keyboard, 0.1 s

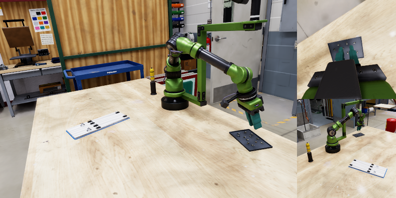R 394 396 730, 33 94 4, 12 0 -99, 20. Camera 473, -3 33 94, 100 8 0

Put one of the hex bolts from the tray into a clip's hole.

> a2 f1 e5 j2 x8
